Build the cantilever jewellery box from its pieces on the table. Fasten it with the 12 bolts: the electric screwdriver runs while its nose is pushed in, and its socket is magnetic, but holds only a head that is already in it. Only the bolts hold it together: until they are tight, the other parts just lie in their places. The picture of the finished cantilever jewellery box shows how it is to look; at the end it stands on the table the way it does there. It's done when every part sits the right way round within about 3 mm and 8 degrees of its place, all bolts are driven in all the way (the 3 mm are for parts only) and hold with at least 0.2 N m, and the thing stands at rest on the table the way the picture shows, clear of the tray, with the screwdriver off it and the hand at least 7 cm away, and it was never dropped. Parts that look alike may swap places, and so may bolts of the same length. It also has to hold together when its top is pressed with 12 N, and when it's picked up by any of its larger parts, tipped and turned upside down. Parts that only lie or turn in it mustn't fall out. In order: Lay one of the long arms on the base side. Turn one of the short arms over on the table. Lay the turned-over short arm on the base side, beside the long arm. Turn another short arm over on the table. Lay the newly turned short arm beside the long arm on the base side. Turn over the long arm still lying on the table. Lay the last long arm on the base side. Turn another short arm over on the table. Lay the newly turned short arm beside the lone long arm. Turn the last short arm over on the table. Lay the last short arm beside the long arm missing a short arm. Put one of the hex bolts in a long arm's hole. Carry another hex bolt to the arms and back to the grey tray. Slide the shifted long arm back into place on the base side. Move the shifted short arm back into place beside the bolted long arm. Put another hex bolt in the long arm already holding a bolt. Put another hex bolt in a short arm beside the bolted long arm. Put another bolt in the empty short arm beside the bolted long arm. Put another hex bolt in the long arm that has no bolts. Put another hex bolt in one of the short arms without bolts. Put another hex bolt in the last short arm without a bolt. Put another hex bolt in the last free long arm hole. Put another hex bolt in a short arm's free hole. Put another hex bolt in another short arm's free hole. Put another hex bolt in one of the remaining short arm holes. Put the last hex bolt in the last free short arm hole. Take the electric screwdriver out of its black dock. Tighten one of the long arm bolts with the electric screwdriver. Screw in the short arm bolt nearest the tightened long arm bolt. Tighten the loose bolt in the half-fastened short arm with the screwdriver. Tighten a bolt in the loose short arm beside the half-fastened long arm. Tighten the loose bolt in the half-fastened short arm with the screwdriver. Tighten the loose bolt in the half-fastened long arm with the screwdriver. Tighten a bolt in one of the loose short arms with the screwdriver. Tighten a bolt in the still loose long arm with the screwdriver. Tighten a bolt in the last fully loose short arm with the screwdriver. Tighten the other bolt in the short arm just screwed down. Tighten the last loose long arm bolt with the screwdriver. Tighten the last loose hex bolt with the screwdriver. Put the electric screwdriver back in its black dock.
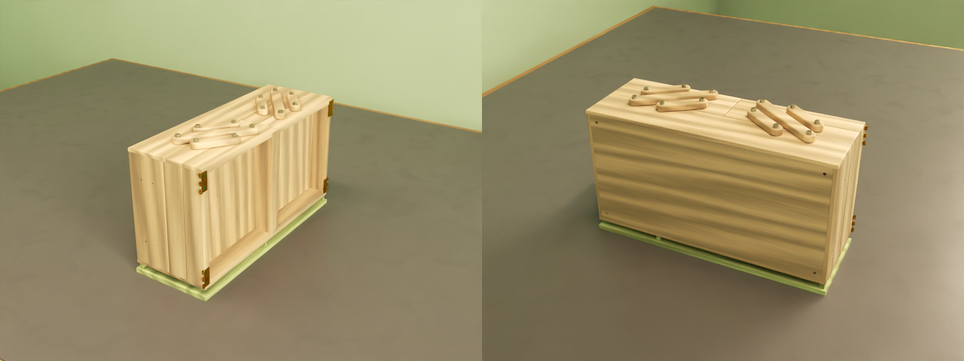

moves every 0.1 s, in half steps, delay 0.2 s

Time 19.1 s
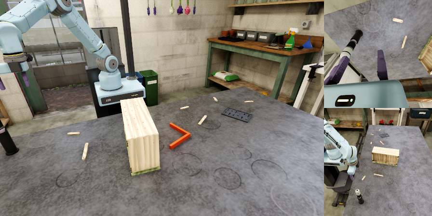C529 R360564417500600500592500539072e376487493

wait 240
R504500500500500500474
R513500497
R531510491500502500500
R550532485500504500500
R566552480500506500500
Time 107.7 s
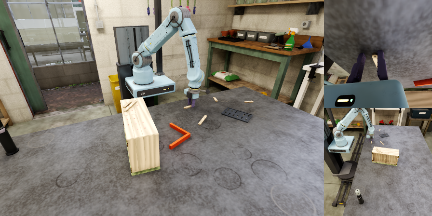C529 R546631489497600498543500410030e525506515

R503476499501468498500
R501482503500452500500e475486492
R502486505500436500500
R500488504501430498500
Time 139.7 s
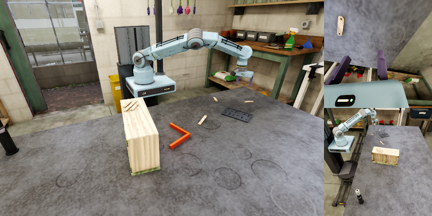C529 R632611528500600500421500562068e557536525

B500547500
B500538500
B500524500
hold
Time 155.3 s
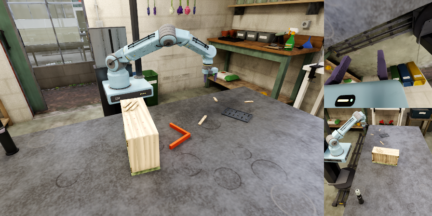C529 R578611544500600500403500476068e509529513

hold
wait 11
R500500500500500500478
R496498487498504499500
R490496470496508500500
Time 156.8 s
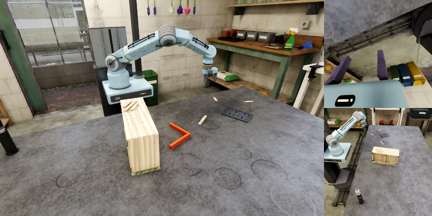C529 R578611544500600500403500476065e509529513

R483494446494514499500
R478492426492520498500
R471490408489524499500
R468490405487524498500
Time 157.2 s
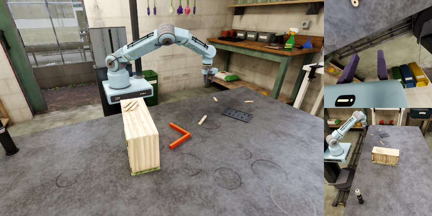C529 R574610533501600496401500486046e505525509

R469490403487524500500
R468490400488526501500
R469490403488526501500e470484467
R468488400488526501500
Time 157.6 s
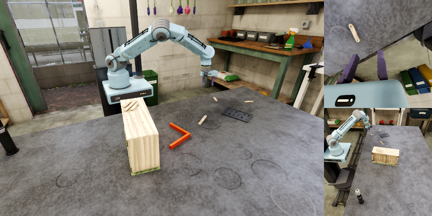C529 R568608512500599487400500505046e498519502

R466488399487526503500
R466488404487526503500
R466488404487524503500
R465488401488524505500
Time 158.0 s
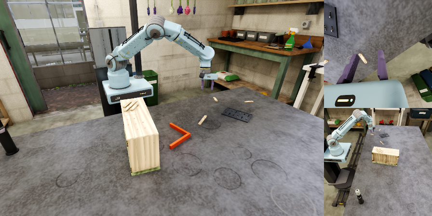C529 R561606493496598479402500522046e492516496

R467486402488526505500
R468486405488526505500
R467488411488524505500
R468492418491522504500
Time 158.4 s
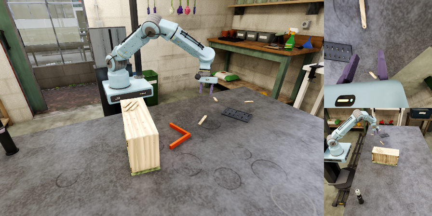C529 R553603470487595472409500542046e488516492

R476498438494516504500
R485504459494510504500
R492508480
R496510494e498508490
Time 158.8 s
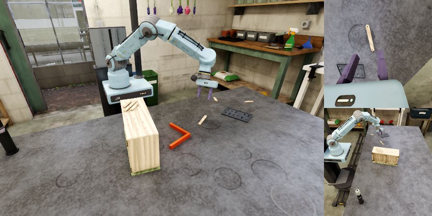C529 R548602456481593469415500553046e487517489

R497508496
hold
hold
hold
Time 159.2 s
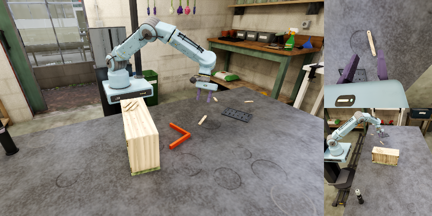C529 R547604454480593468416500554046e487519488

hold
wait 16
R500500500500502500478
R505510503494500504500
R510524507486500509500
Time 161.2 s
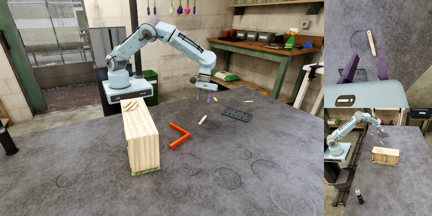C529 R547603455480593468416500554046e487518488

R521544515478500516500
R528558519469500520500
R537568524462498526500
R538568522459500526500
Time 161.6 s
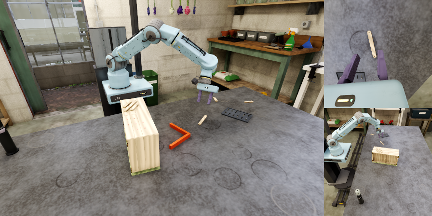C529 R550610456472586458416500554030e498526495

R532566516464500522500
R521558506471498517500
R508542497484498510500
R501530494
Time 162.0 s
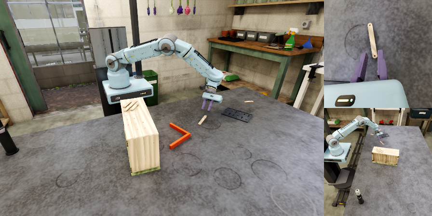C529 R558626460459565436416500554024e514546508

R497516489
R497512492
hold
R500502500500500500489
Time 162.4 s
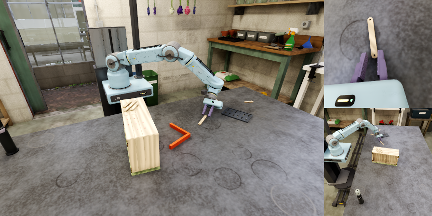C529 R558630459458562434416500554024e515551508

R500500500
hold
R500500500500500500497
hold
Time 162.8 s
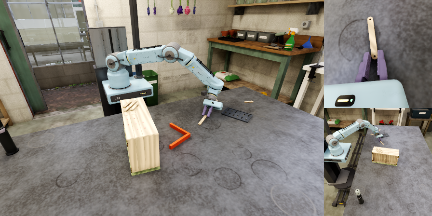C529 R558631459458562434416500554014e515551508

hold
R500500500500500500496
R500500500500500500508
hold
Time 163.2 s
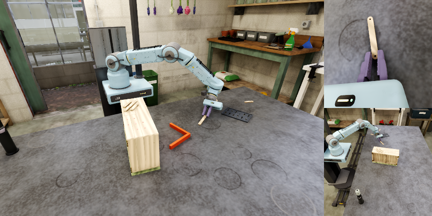C529 R558630459458562434416500554013e515551508

hold
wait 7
R498492499503500499500
R499480497509500496500
R495468493521500486500
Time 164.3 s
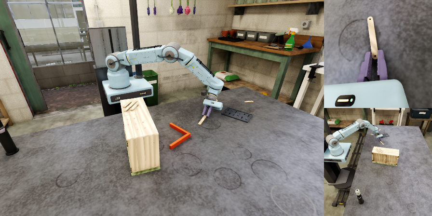C529 R558630459458562434416500554014e515550508

R490460488538500474500e442426430
R489454486550502469500
R492454485550502467500
R495460488545500469500
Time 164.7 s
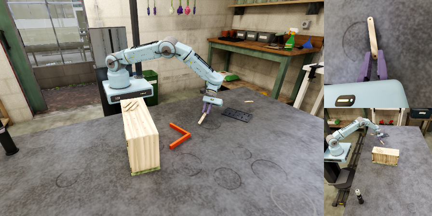C529 R556622456469583453416500554014e504537496

R494466490541500474500
R494468490540500475500
R495470488543500473500
R493472487543500473500
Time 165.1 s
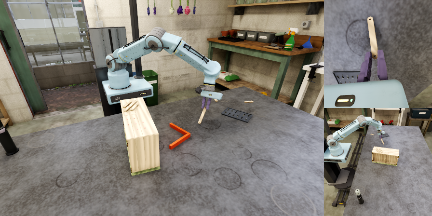C529 R555614454488597481416500554014e489529482

R494476490541502474500
R495482493541502474500
R494484490543500473500
R493488487543500473500
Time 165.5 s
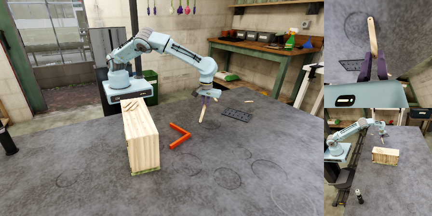C529 R554609453505600507416500554014e476531470

R493490487541500474500
R495494488543500473500e452564449
R495500488550500467500
R493506487550500467500
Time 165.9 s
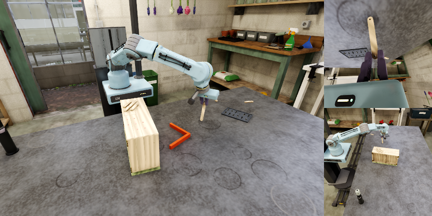C529 R553606450526588541416500554014e466541459

R494508490541500474500
R495510493526500484500
R496514495513500493500
R495516493
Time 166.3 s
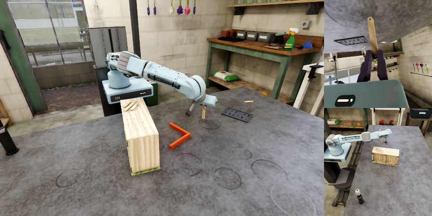C529 R551607448541565564416501554014e460556452

R490514484
R484514474496500503500
R480518469489500508500
R479522467482500513500
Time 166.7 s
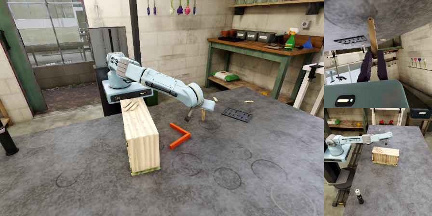C529 R549610444541565564416501554014e459559452

R482524473473500518500
R483526476469500520500
R483526476467500521500
R485528477467500521500
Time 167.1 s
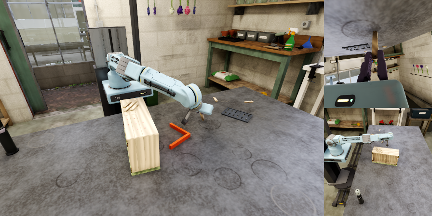C529 R545614438535577553416500554014e460554453

R488528480469500520500
R489532483468500522500
R490532484467500521500
R493532487468500519500
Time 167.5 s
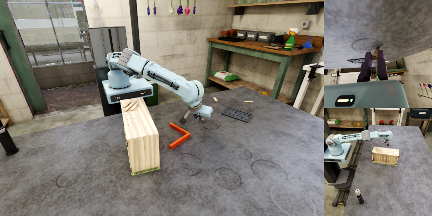C529 R541621433520593531416500554014e464548456

R494534490467500521500
R495532493472500519500
R497528496480498512500e520500513
R497524496487498507500
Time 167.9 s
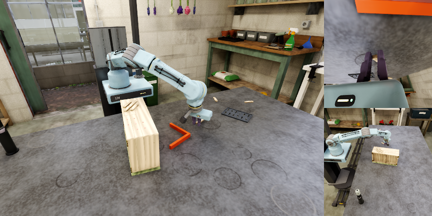C529 R540628431505599509416500554014e471545460

R498518499
R500508500
R500504500
hold
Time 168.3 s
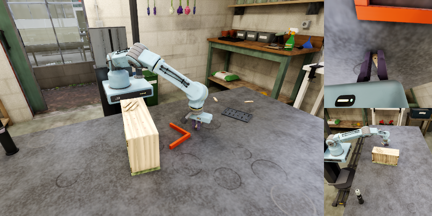C529 R540632430502600503416500554014e472546461

hold
hold
R500500500500500500514
R500500500500500500507
hold
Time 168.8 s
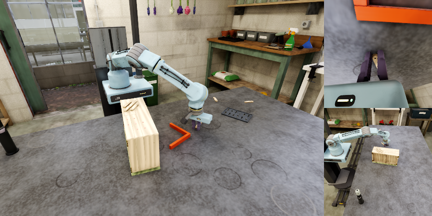C529 R540632430502600503416500554013e472546461

hold
R503500504
R506500514499500502500
R512500524496500503500
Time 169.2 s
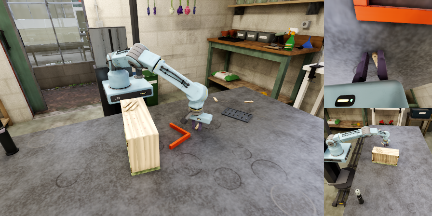C529 R540632431502600503416500554021e472546461

R518500531
R519500532497500501500
R519498525497500501500
R516498517
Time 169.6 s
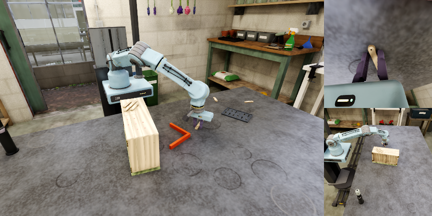C529 R543632436501600501416500554021e475544463

R509500509
R504500505
hold
hold
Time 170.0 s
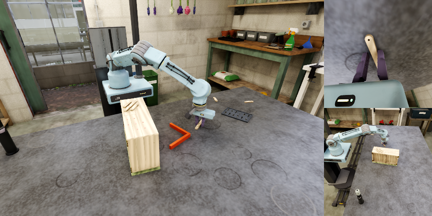C529 R545632439501600500416500554021e477544465

R500500500500500500490
hold
hold
R500500500500500500496
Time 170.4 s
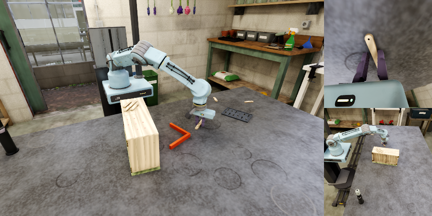C529 R545632439501600500416500554013e477544465

hold
R500500500500500500496
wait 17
R500494500
R500478500500502500500
R494458495500506500500
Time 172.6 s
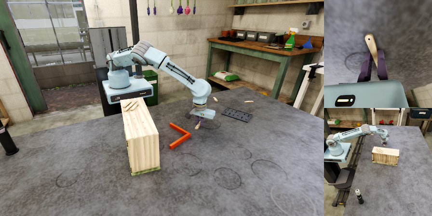C529 R545632439501600500416500554013e477543465

R480438485500514500500
R468424475500520500500
R459414470500526500500e460448500
R457410469502528501500
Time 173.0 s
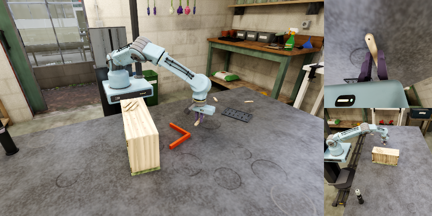C529 R542619436501600500421501561013e473534465

R457410469502528501500
R457410466499530502500
R452416462499530502500
R449416458500532500500
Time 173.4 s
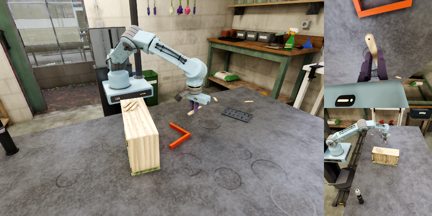C529 R534602430501600500434500575013e464523467

R448422457500536500500
R443430453500540500500
R435444451502544501500e463482497
R433460450502544501500
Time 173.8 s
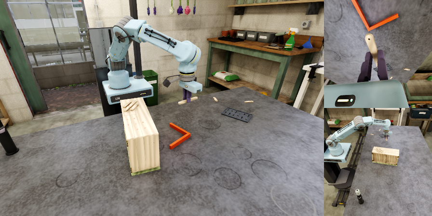C529 R521582420501600500459501591013e457515469

R441480456500538500500
R445494458500536500500
R434500453500542500500
R426502446500548500500
